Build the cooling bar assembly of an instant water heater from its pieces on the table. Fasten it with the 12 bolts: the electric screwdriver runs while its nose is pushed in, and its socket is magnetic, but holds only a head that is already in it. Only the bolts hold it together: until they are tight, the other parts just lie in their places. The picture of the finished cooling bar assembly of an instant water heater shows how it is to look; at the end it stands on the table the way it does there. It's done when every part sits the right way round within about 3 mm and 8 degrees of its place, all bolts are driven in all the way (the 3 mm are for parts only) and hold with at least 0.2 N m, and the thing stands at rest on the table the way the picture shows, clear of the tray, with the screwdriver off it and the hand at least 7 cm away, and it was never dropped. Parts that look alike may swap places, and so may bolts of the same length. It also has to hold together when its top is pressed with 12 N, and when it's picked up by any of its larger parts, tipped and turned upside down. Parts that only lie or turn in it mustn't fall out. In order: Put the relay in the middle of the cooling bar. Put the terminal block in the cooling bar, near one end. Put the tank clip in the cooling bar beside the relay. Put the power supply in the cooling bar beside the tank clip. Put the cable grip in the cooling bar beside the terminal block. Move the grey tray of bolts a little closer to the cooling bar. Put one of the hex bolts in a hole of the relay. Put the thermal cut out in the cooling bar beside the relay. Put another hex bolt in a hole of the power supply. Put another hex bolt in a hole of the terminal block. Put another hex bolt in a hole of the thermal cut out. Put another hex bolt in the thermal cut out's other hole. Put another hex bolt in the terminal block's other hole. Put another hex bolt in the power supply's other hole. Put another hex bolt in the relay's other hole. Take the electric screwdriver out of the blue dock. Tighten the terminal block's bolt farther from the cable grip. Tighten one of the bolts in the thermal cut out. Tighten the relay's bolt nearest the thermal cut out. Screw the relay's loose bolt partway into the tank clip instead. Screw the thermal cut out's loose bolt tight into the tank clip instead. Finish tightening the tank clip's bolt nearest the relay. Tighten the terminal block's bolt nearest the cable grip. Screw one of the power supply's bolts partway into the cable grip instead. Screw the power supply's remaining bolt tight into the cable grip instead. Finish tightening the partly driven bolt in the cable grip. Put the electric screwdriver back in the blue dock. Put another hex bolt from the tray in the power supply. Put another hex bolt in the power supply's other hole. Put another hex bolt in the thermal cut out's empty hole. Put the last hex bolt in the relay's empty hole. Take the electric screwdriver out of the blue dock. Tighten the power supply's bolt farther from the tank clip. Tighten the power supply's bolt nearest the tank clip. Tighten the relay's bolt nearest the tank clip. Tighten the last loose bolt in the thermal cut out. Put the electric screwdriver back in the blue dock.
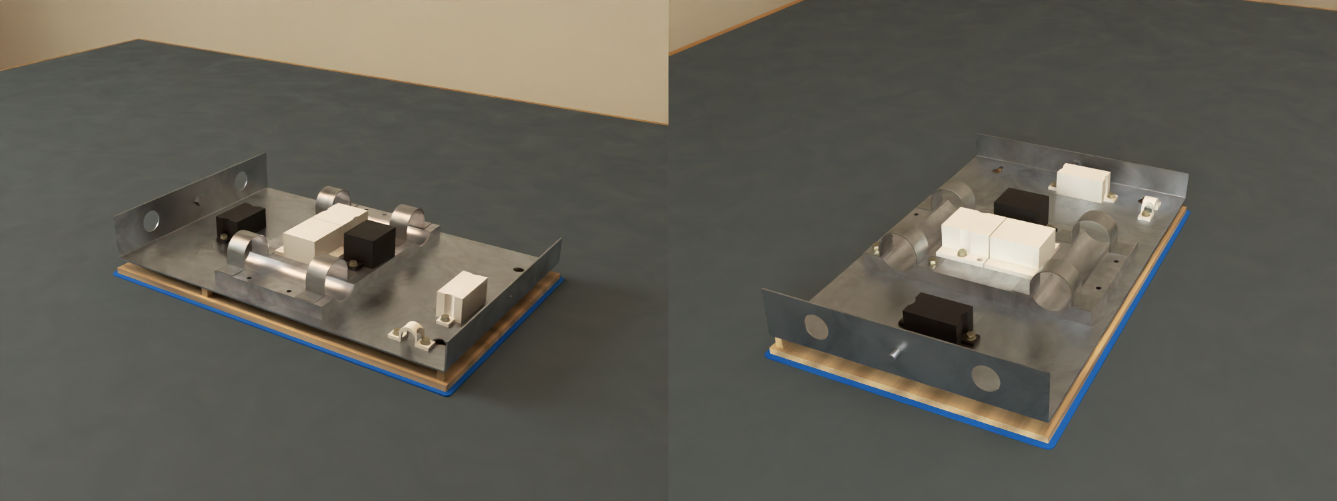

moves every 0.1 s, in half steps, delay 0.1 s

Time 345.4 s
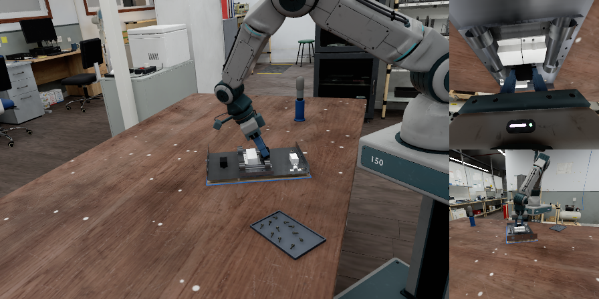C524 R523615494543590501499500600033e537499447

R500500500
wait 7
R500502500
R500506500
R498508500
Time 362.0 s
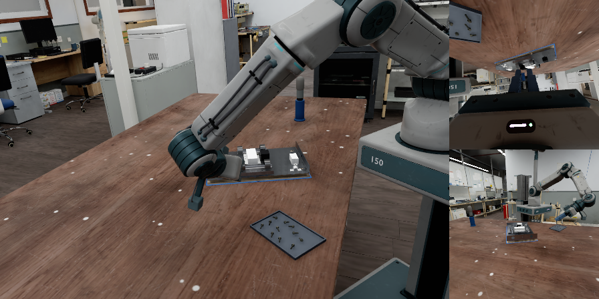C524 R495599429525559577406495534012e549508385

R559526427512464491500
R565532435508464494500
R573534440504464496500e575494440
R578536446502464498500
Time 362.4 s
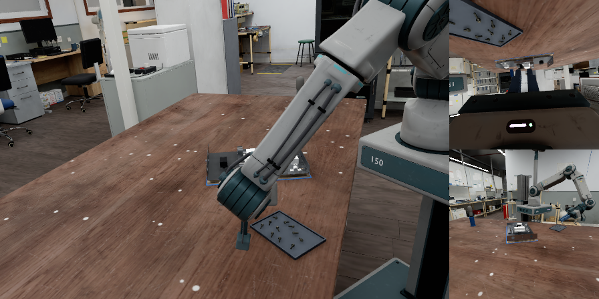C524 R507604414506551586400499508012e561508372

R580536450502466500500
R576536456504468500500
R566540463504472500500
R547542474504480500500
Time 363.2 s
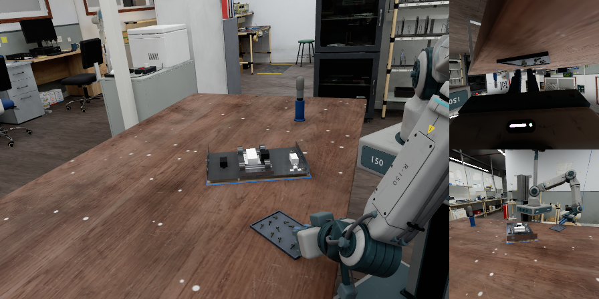C524 R531620399475547585404500472012e585514355

hold
R500500500
hold
hold
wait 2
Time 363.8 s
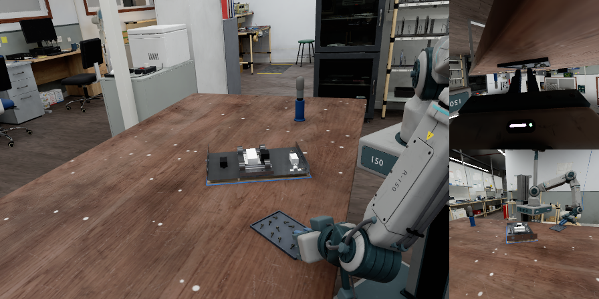C524 R531621399476547585404500473012e584515354

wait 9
R500504502
R498508502500504500500
R498510500
R498508500
R500506500
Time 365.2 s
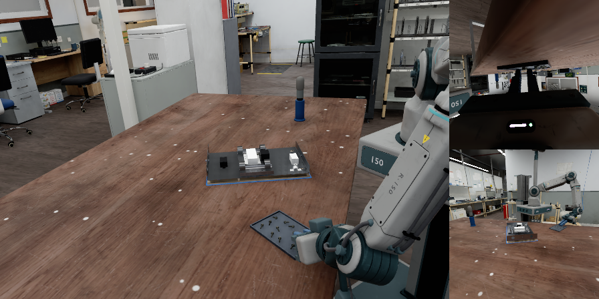C524 R531623399477547585403500474012e583517354

R500504500
hold
hold
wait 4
R500500500500500500497
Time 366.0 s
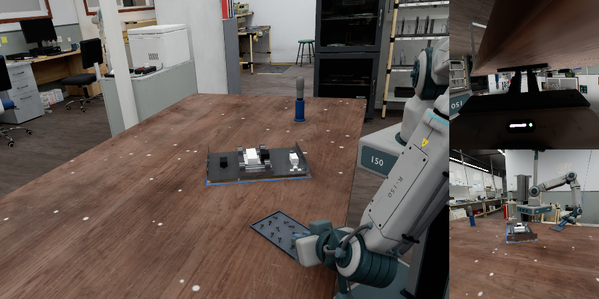C524 R531624399477547585403500474012e583517354

hold
R500500500500500500497
hold
hold
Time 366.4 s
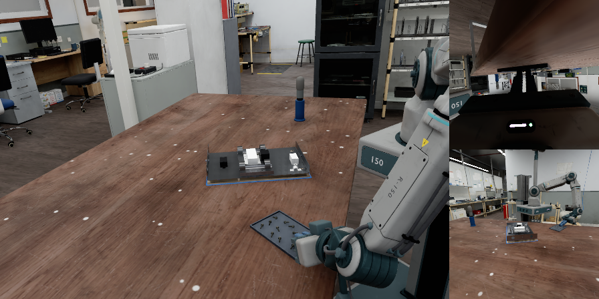C524 R531624399477547585403500474006e583517354

hold
R500494500
R500480502
R502474502
R502476500
R500484498
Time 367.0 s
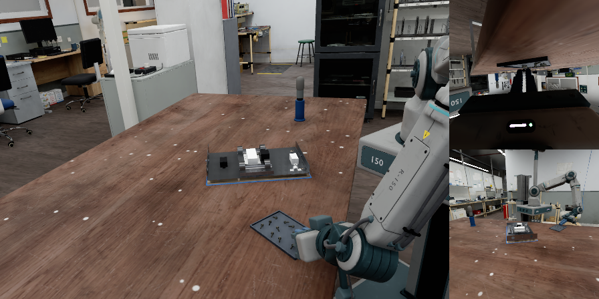C524 R531620400477547585403500474006e584514355

hold
hold
hold
hold
hold
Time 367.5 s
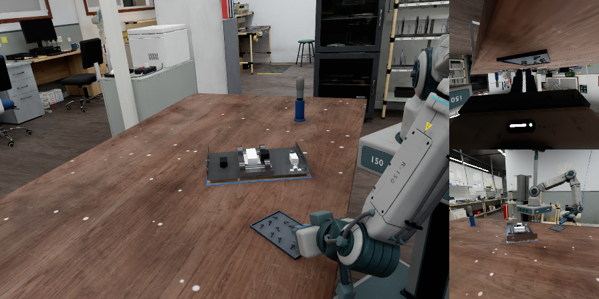C524 R531618399477547585403500474006e584513356

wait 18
R500498502
R498486506498500500500
R495468514494500498500
R484460539482502497500
R471460567472506493500
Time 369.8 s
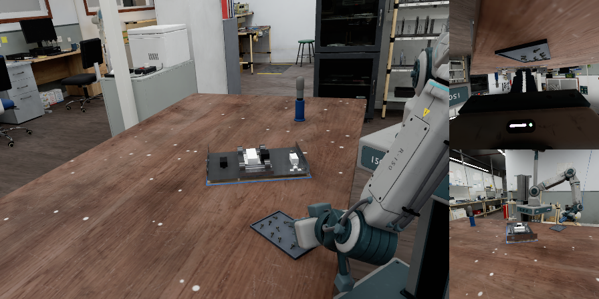C524 R530614401478550584403500474006e584509357

R466462584466506492500
R466464586462506492500e460412592
R466472588462506494500
R464480590462506494500
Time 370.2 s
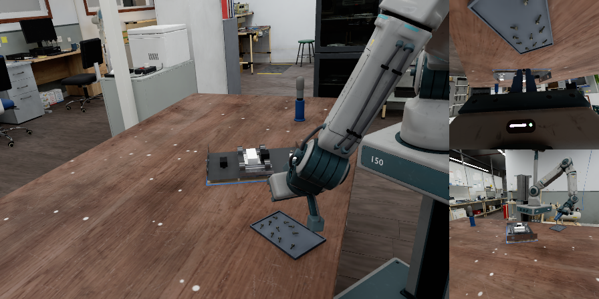C524 R523606419485571569402499479006e576490374

R462488592462506496500
R464490592462506496500
R466494590462506496500
R464496590462506496500e465472640
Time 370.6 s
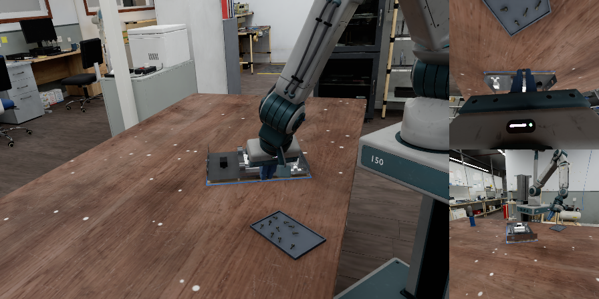C524 R515604438490588547401498484006e566478399

R462498590462506496500e470484634
R462500588462506496500e472494633
R462500588464506496500e478502635
R468500590464506496500
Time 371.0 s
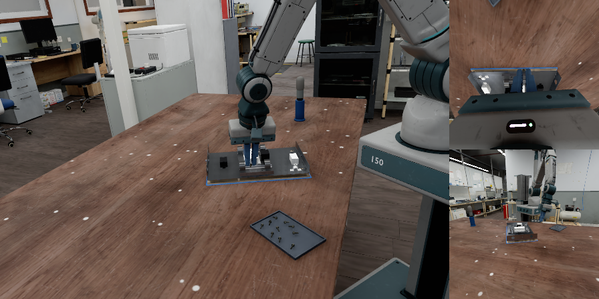C524 R507604457495598522401497489006e559474427

R472500589464506496500
R470502592464506496500
R466510592464504496500e488546621
R464516592466504496500
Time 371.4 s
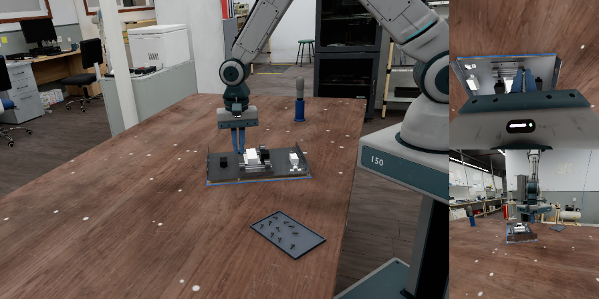C524 R500604476499600496400499494006e556478457

R464518592470506497500
R464520592474506499500
R468522580478504501500
R475528557484502501500
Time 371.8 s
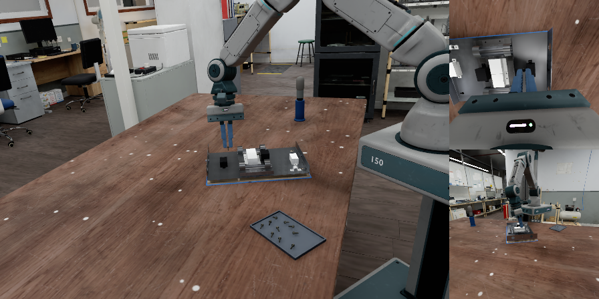C524 R493608495500597475400500498006e553492478

R484532535490502500500
R491534518
R494532508498500500500
R496528502
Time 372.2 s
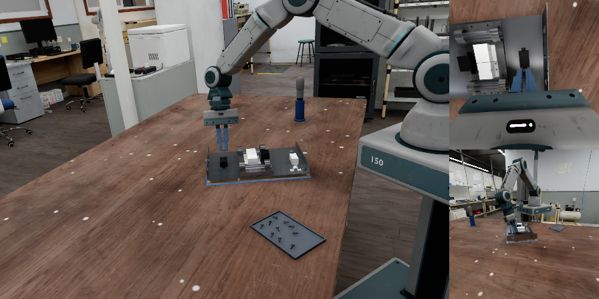C524 R489615502500595468400500499006e550504488

R498520500
hold
hold
hold
hold
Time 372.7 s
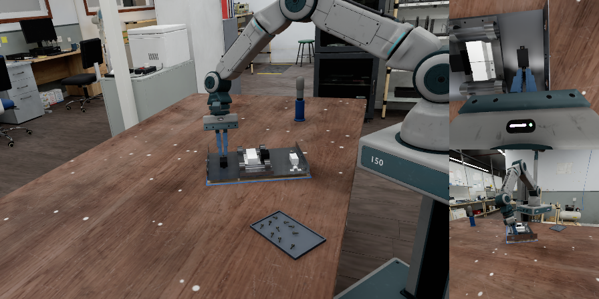C524 R489618502500595468400500499006e549507489

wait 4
R500504498
R500508498
R500510498
R500508498
